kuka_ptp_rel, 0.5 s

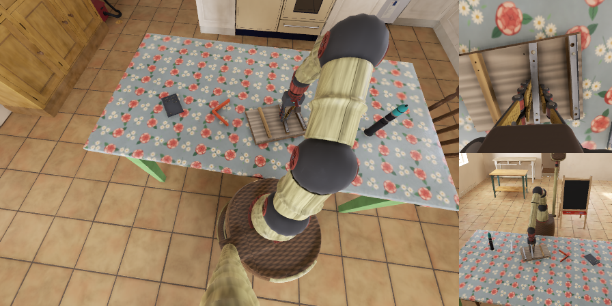R joints 33 18 37 90 0 35 -20, 493 -304 800, 0 -1 -100, -22 -98 1, 17. Torso joints 155. Base. Camera 33 169 1623, 38 -13 -91, -31 -95 0

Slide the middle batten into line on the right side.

PTP_REL {A1 0.02, A2 -0.28, A3 0.17, A4 0.25, A5 0.25, A6 -0.54, A7 -0.23}
GRIP(11.3)
